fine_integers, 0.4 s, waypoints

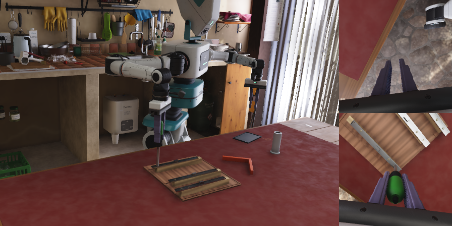R 114 -608 160, 1 -1 -100, -4 -100 1, 30. L 410 280 111, 0 0 -100, -100 0 0, 20. Base. Camera 569 -1942 702, -28 91 -29, 95 31 5
11417,-60813,15996,31310,-566,171,3037,40952,28049,11140,22221,-22156,18,1962,0,0,0

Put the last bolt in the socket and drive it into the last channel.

11569,-60807,15481,31320,-575,219,2034,40969,27988,11169,22221,-22163,4,1962,1,1,0
